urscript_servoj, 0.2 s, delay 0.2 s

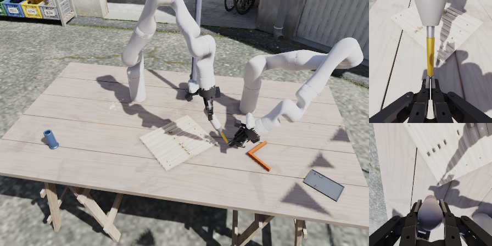R joints 69 32 28 82 -20 59 66, 400 125 227, 10 17 -98, -97 -22 -14, 35. L joints -58 62 -57 122 17 28 89, 401 249 59, 0 -67 -74, -100 0 0, 2. Camera 1323 159 1017, -72 -12 -68, -16 99 0
servoj([1.2101, 0.5608, 0.4889, 1.4321, -0.3492, 1.0260, 1.1444]) # right
rq_move(150) # right
servoj([-1.0054, 1.0808, -1.0028, 2.1219, 0.2957, 0.4924, 1.5595]) # left
rq_move(250) # left

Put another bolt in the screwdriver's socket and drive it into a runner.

servoj([1.2096, 0.5580, 0.4885, 1.4334, -0.3496, 1.0254, 1.1450]) # right
rq_move(179) # right
servoj([-1.0058, 1.0738, -1.0103, 2.1237, 0.2905, 0.4953, 1.5560]) # left
rq_move(255) # left
